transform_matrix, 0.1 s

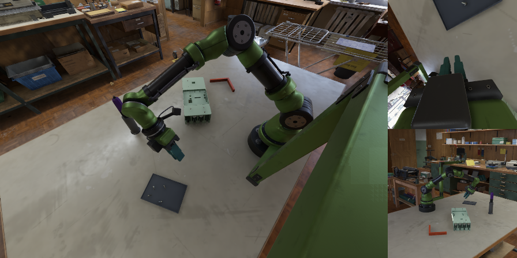R 205 354 107, -50 -13 -86, 85 14 -51, 13. Camera 31 449 536, 41 -41 -81, -71 -71 0
matrix: -0.189 0.846 -0.499 0.205 0.981 0.142 -0.131 0.354 -0.040 -0.515 -0.856 0.107; gripper: 0.013

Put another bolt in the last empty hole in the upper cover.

matrix: -0.313 0.855 -0.415 0.205 0.949 0.265 -0.170 0.367 -0.035 -0.447 -0.894 0.103
